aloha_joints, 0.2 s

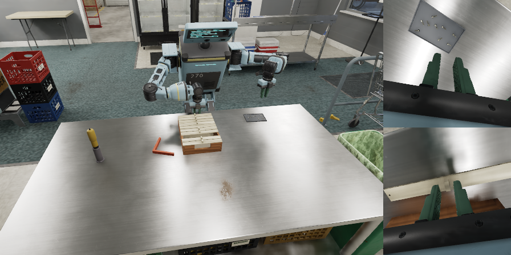R joints 99 31 -89 125 -110 93 94, 360 -87 792, 1 0 -100, 0 100 0, 22. L joints 116 77 -77 123 -86 98 -119, 407 370 942, 0 0 -100, -26 97 0, 22. Torso joints 371. Base. Camera 1688 -308 1681, -79 11 -60, 14 99 0
[2.030, 1.340, -1.347, 2.145, -1.493, 1.717, -2.071, 0.20, 1.729, 0.534, -1.549, 2.185, -1.915, 1.620, 1.641, 0.20, 0.371, 0.000, 0.000, 0.000]

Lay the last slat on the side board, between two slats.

[2.030, 1.339, -1.347, 2.144, -1.493, 1.719, -2.070, 0.20, 1.712, 0.532, -1.563, 2.173, -1.942, 1.606, 1.635, 0.20, 0.371, 0.000, 0.000, 0.000]
